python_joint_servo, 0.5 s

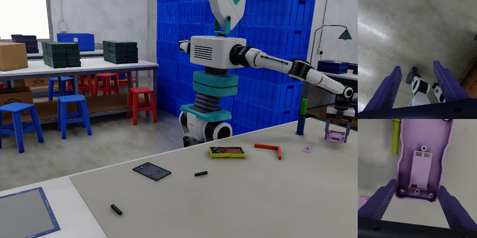R joints 41 82 -62 69 -88 68 -42, 360 -642 816, 1 -1 -100, 44 -90 1, 83. L joints 84 71 -74 117 -87 99 -100, 390 331 1007, 0 0 -100, 57 -82 0, 64. Torso joints 399. Base. Camera -1211 -1449 1401, 54 79 -31, 83 -56 3
right.servo_j([0.712, 1.438, -1.086, 1.203, -1.540, 1.182, -0.730])
right.gripper.move(0.083)
left.servo_j([1.460, 1.241, -1.298, 2.037, -1.527, 1.735, -1.739])
left.gripper.move(0.064)
torso.move(0.399)
base.move(0.000, 0.000, 0.000)

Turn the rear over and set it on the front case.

right.servo_j([0.662, 1.757, -1.240, 1.564, -1.392, 1.006, -0.680])
right.gripper.move(0.073)
left.servo_j([1.466, 1.240, -1.294, 2.036, -1.521, 1.743, -1.738])
torso.move(0.396)
